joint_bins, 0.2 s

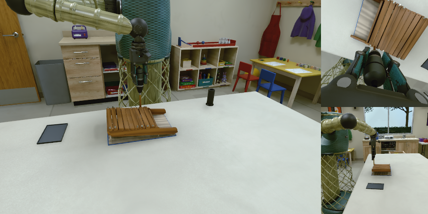R joints 95 35 75 125 87 78 -107, 553 -22 212, 0 0 -100, 29 -96 0, 35. Torso joints 725. Base. Camera 1463 4 517, -89 8 -45, 8 100 2

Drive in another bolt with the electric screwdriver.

132 129 130 129 133 129 207 58 116 128 128 128
